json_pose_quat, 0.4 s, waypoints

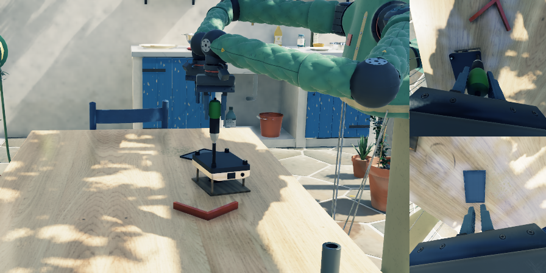R 677 -148 212, 1 0 -100, 84 -54 0, 13. L 693 304 247, 0 1 -100, 99 -10 0, 37. Camera 951 1983 593, -13 -96 -24, -99 13 2
{"right": {"position": [0.677, -0.148, 0.212], "rotation": [0.000, -0.879, -0.477, -0.004], "gripper": 0.013}, "left": {"position": [0.693, 0.304, 0.247], "rotation": [0.002, -0.742, -0.670, -0.003], "gripper": 0.037}}

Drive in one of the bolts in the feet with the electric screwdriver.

{"left": {"position": [0.693, 0.303, 0.242], "rotation": [0.002, -0.742, -0.670, -0.002], "gripper": 0.001}}
